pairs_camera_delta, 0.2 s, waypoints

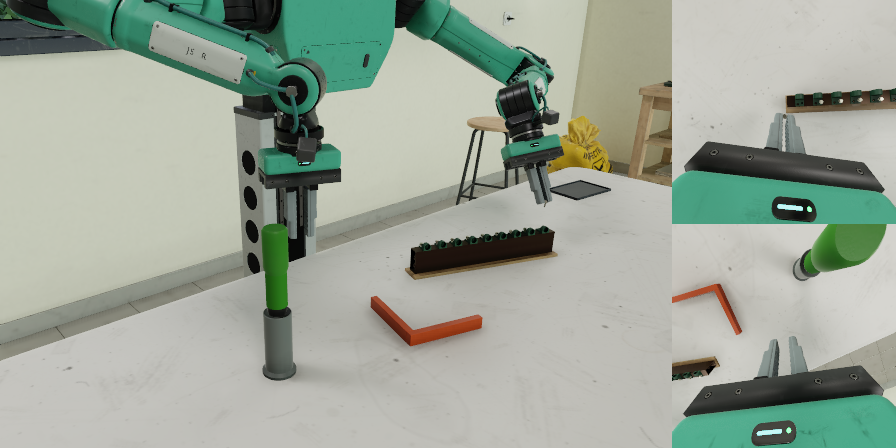R -53 6 886, -1 93 36, -94 12 -32, 15. L 425 -55 1222, 22 97 -9, -97 22 -7, 6. Base. Camera 500, 0 -93 -36

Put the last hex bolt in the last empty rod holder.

L: position x=-19 y=+29 z=-18 rotation rx=-4.9 ry=-6.9 rz=-4.3 grip=-6 | base forward=+0 left=+0 turn_left=+0.0
